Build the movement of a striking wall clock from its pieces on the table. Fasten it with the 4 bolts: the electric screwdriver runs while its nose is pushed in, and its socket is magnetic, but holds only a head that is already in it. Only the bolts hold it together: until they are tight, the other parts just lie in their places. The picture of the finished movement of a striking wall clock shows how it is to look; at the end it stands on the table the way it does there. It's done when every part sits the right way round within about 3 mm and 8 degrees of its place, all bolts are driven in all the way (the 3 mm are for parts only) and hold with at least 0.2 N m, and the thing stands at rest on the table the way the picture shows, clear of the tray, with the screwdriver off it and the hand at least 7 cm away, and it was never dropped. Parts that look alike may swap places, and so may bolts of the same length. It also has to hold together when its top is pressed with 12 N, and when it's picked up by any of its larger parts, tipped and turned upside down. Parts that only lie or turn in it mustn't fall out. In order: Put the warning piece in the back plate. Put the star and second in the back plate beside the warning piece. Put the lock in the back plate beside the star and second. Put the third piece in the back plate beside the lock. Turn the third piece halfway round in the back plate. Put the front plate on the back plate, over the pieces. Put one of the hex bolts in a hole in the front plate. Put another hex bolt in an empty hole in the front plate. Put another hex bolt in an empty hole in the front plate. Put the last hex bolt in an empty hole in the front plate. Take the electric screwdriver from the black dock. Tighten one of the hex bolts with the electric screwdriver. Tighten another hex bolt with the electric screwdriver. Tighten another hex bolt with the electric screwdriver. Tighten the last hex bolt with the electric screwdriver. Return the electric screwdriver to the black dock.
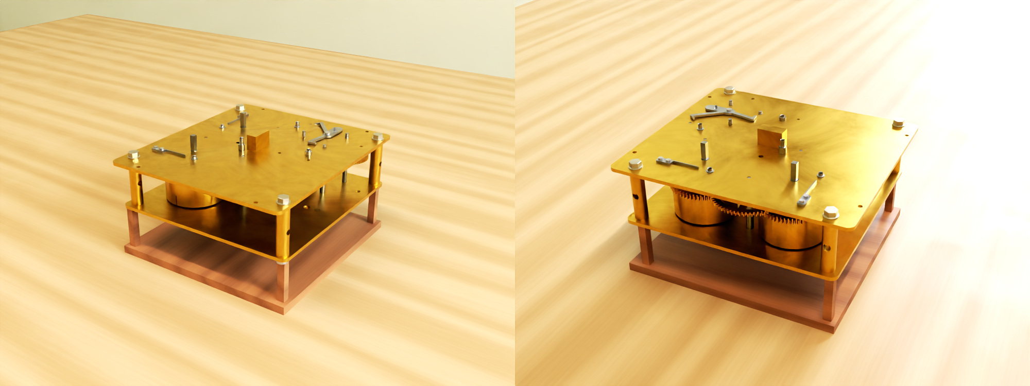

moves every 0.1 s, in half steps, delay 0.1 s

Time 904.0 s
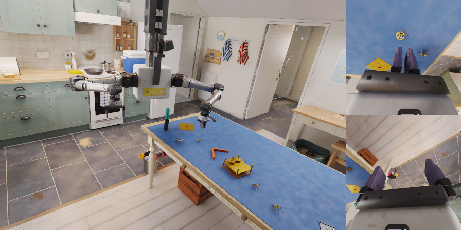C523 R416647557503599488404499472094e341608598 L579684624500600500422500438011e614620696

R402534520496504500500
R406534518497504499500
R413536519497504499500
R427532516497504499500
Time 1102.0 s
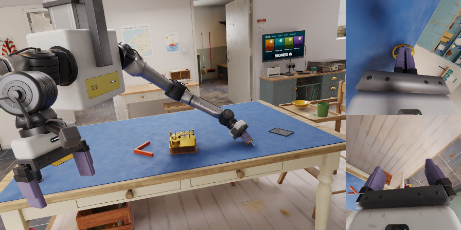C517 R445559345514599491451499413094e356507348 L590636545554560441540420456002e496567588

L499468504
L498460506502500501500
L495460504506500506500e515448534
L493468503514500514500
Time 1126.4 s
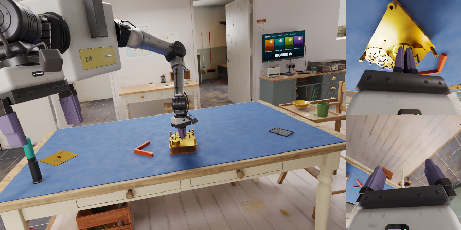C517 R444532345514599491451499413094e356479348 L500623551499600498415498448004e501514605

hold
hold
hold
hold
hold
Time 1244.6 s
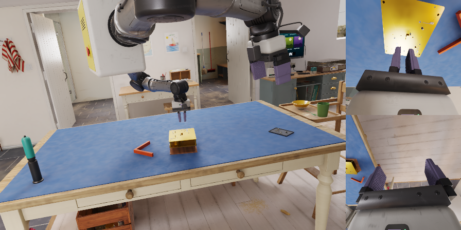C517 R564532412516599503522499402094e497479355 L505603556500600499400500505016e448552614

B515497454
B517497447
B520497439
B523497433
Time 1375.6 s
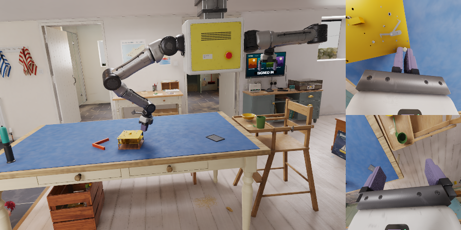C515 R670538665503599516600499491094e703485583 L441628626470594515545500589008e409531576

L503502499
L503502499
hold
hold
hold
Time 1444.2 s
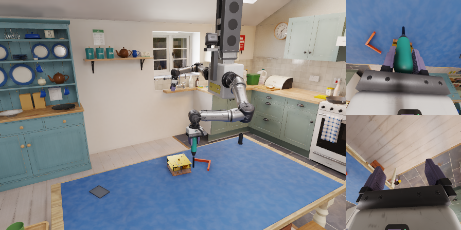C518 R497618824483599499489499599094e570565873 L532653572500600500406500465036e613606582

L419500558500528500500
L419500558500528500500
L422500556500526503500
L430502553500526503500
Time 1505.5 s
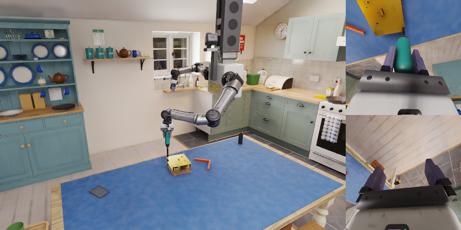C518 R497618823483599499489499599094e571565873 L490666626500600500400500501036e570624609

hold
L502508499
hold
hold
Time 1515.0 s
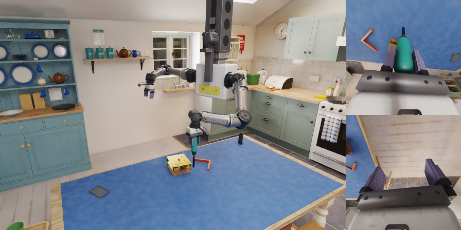C518 R440618733487599490437499577094e469565810 L541652563500600500415500447036e619619589

B533487582
B533484583
B532482585
B532480586
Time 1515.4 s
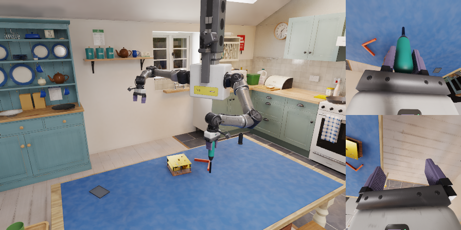C518 R427618694489599488421499562094e443565781 L563652549500600500429500430036e632619592

B531477586
B530474587
B528473586
B526471586
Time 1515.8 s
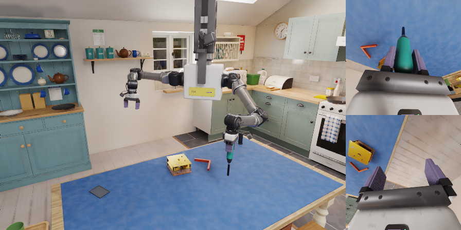C518 R421618648493599485408499539094e414565736 L589652543500600500449500414036e645619602

B523470585
B521470584
B519470583
B516470581
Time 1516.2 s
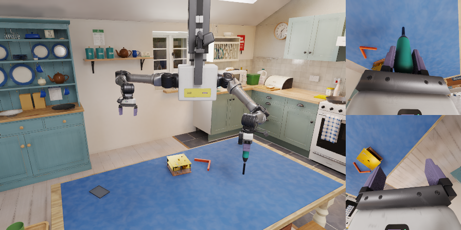C518 R424618606497599484401499515094e395565689 L614652548500600500473500404036e653619619

B513470579
B510471577
B508473574
B506475570
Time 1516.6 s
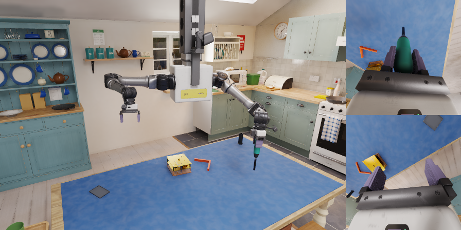C518 R438618569501599484401499488094e388565637 L636652563500600500499500400036e655619644

B504476567
B503478564
B502481559
B501483555
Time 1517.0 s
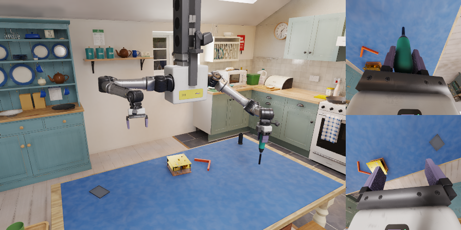C518 R454618547504599484405499468094e391565605 L649652581500600500519500402036e651619664

B500484551
B499486547
B499488542
B499490537
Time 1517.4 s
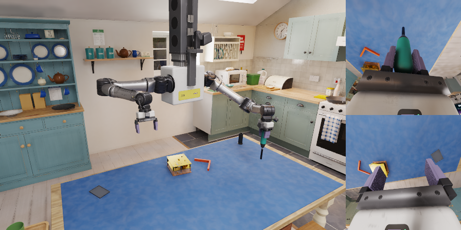C518 R467618536506599485410499456094e396565588 L656652596500600500532500405036e648619676

B498492532
B498494526
B499495521
B500496515
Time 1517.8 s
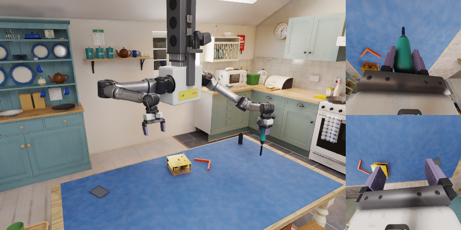C518 R478618530508599486415499447094e402565575 L660652608500600500541500409036e644619687

B500498510
hold
hold
hold
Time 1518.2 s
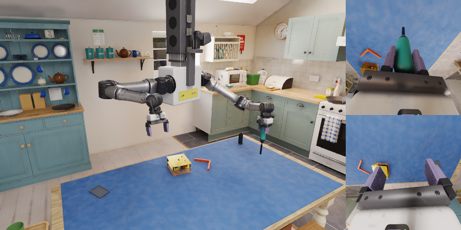C518 R482618529508599486417499445094e404565571 L661652612500600500544500410036e643619691

hold
hold
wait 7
L500498507
L498498521500502500500
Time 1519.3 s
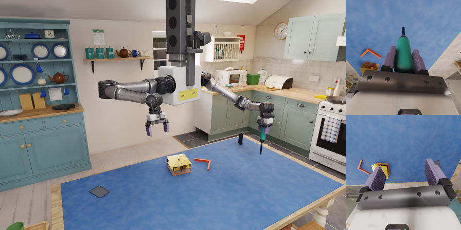C518 R482618528508599486417499445094e404565571 L661652612500600500544500410036e643619691

L498498544500506500500
L500498573500508500500
L502496593500510500500
L504496605500512500500
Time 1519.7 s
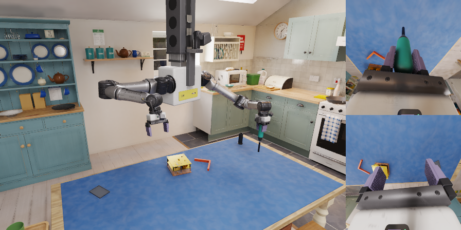C518 R482618528508599486417499445094e404565571 L661652624501600500540499408036e644620700

L505496606500514500500
L503498608501514502500
L502498606503512500500
L502496603502512499500
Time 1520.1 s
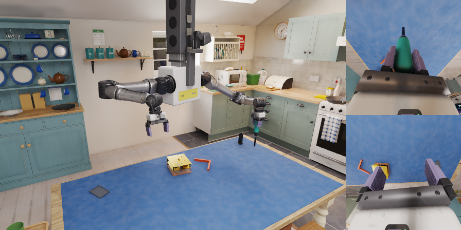C518 R482618528508599486417499445094e404565571 L661651647500600499531499405036e644617724

L500496603500512500500
L499496606501512502500e489430606
L499496606501512502500
L502496609500512500500
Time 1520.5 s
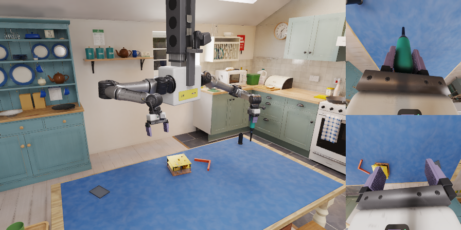C518 R482618528508599486417499445094e404565571 L660651669500600500522500402036e642605747

L500496610500512500500
L499494608500512500500
L499494606500514500500
L499496606502514499500
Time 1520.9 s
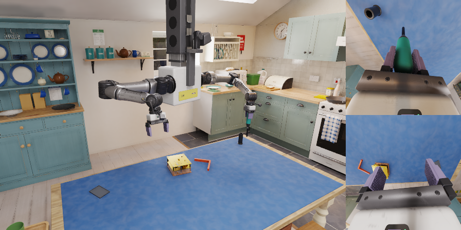C518 R482618528508599486417499445094e404565571 L660651693500600499513499401036e638579765

L498498604503512500500
L498496604501512502500e474392505
L502496599500510500500
L502498583502510499500
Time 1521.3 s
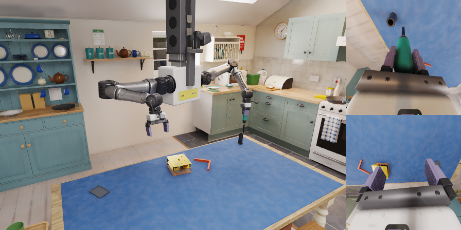C518 R482618529508599486417499445094e404565571 L659651717500600499502499400036e632546768

L500504560502508499500
L498514537
L499516518
L499508506
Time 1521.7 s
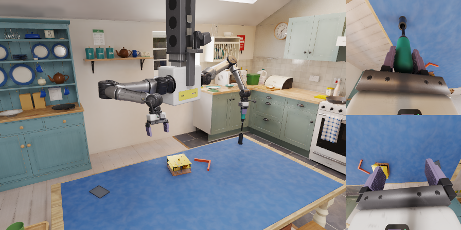C518 R482618528508599486417499445094e404565571 L659653726501600500499500400036e630542768

hold
hold
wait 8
L500502500
L500514500
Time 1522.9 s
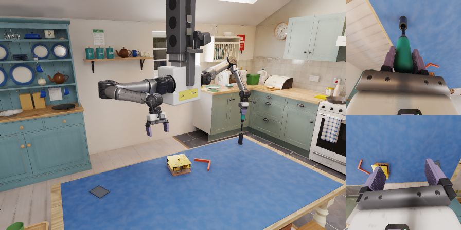C518 R482618528508599486417499445094e404565571 L659654727501600500499500400036e631543768

L502526499
L502534499
L500540500
L500550503
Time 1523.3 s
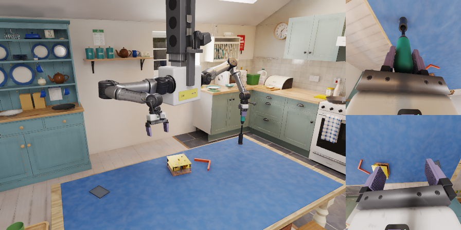C518 R482618528508599486417499445094e404565571 L659660726501600500499500400036e633550769

L500554503
L501554502
L500550500
L500544500
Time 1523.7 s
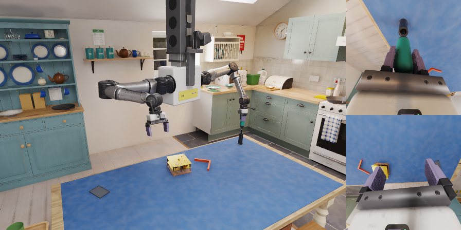C518 R482618528508599486417499445094e404565571 L659672727501600500499500400036e635561769

L500536500
L500524500
L500514500
L500510500
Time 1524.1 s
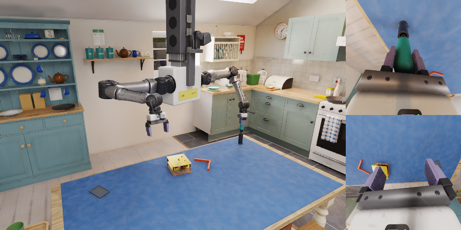C518 R482618528508599486417499445094e404565571 L659680727501600500499500400036e635568769

L500512500
L500512500
L500512500
L500512500
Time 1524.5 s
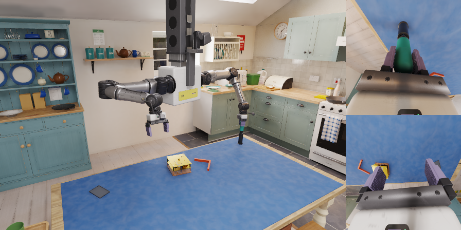C518 R482618528508599486417499445094e404565571 L659682727501600500499500400036e636570769

L500508500
L502502499
hold
hold
hold
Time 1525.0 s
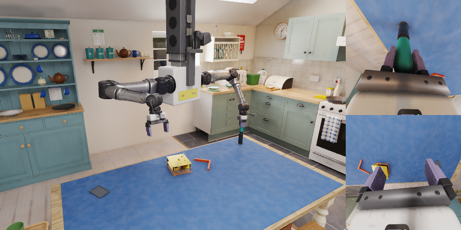C518 R482618528508599486417499445094e404565571 L659684727501600500499500400036e636572769

L502504499500500500516
hold
hold
hold
hold
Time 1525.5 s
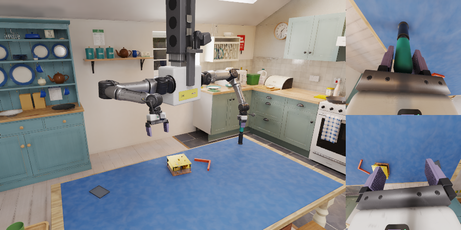C518 R482618528508599486417499445094e404565571 L659685726500600500499500400052e636572769

hold
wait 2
L500494500
L500482500
L500466500
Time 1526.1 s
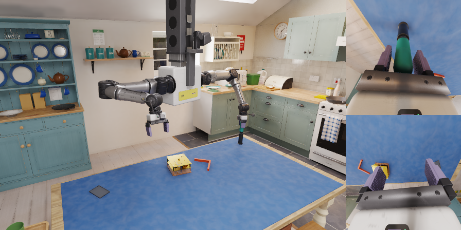C518 R482618528508599486417499445094e404565571 L659684726501600500499500400052e636572769

L500446500
L501432502
L501428502
L500436500
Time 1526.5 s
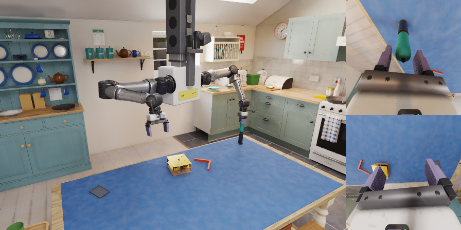C518 R482618528508599486417499445094e404565571 L659671727501600500499500400052e634558769

L500450500
L498466501
L500484500
L500496500
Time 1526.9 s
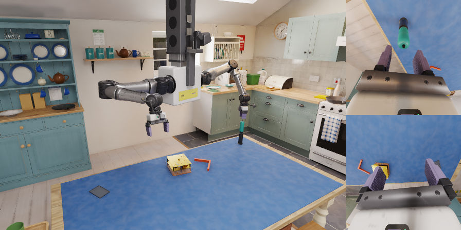C518 R482618528508599486417499445094e404565571 L659662727501600500499500400052e633550769

hold
hold
hold
hold
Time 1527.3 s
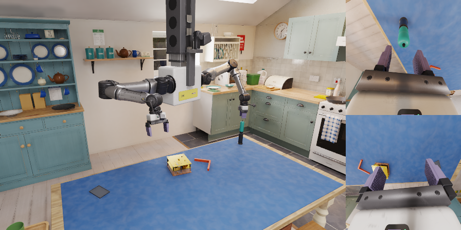C518 R482618528508599486417499445094e404565571 L659662727501600500499500400052e633550769

hold
hold
hold
hold
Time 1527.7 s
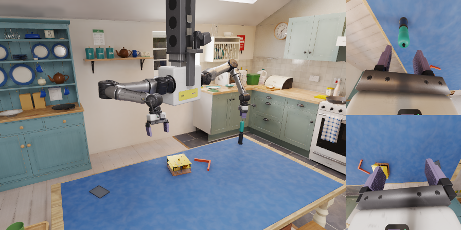C518 R482618528508599486417499445094e404565571 L659662727501600500499500400052e633550769

done
